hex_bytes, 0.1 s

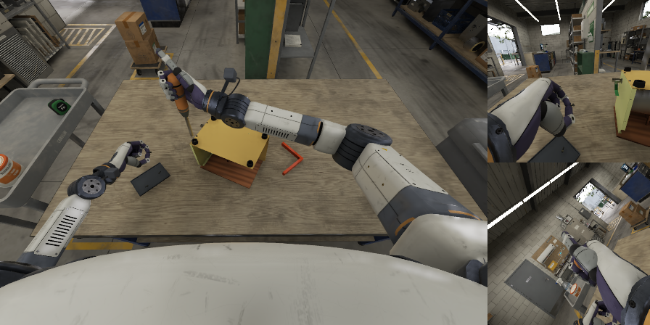R -231 268 391, -91 -16 -38, -35 -16 92, 0, tips 67 94 79, 21 37 74, 5 32 68, -11 29 65, -28 41 73. L -356 550 385, 52 71 47, 24 40 -88, 0, tips 18 -41 105, 19 -53 107, 6 -45 63, -10 -43 56, -22 -42 51. Base. Head 0 58. Camera 718, 0 85 53, 100 0 0

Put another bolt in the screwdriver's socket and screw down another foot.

800800800800800800FFF8008008008008008008008008008008008008008008008FF7EB7887FC879843FF9800800800800800800800800800800800800800800800800800800800800
